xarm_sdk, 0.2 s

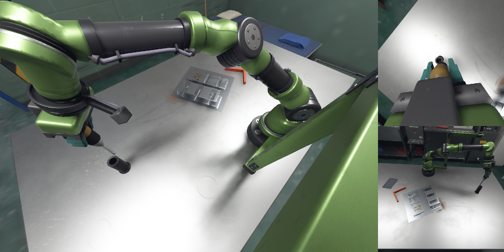R 311 553 261, 27 33 -90, 81 -59 2, 37. Camera 31 455 531, 39 -35 -85, -66 -75 0
arm.set_servo_cartesian([310.8, 552.9, 260.8, 178.7, -25.3, 54.5])
arm.set_gripper_position(338)

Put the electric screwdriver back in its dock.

arm.set_servo_cartesian([305.2, 572.6, 239.8, 179.2, -25.4, 61.8])
arm.set_gripper_position(249)
